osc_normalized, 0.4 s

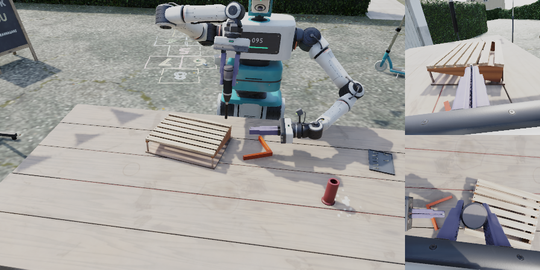R 467 -101 333, 35 -4 -93, -10 -100 0, 36. L 435 11 100, 0 -99 -11, -100 0 0, 2. Base. Camera 1634 -20 875, -82 -13 -56, -15 99 0

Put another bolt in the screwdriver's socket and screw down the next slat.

[-0.139, 0.499, -0.163, -0.007, 0.012, 0.450, 0.68, 0.000, 0.000, 0.000, 0.000, 0.000, 0.000, 0.99, 0.000, 0.000, 0.000]
